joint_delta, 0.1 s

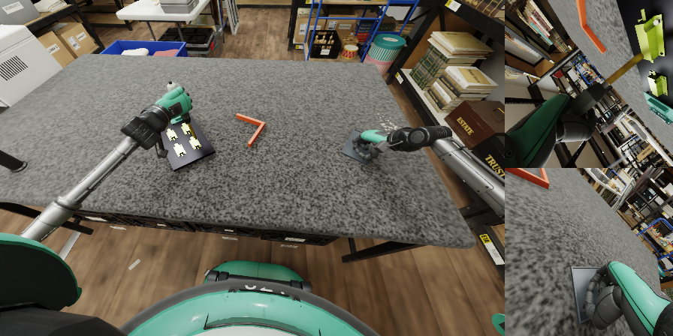R joints 35 53 -34 85 63 -49 -9, 567 -330 -2, 0 0 -100, 93 37 0, 0, tips 18 40 105, 19 54 107, 6 45 65, -10 42 58, -21 42 52. L joints 14 47 -16 110 -7 -24 -38, 621 317 175, 86 51 -7, -51 86 9, 0, tips 34 -64 103, 21 -39 66, 5 -38 66, -10 -34 62, -22 -33 59. Torso joints 231. Base. Camera 135 8 509, 55 7 -83, 10 -99 -1

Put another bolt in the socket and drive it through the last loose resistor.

R502498498497499499499500t500502499i500498500m500500500l501499501 L495488503492481511497500t499499499i501492492m500493492r500493493l500491488 B500500500
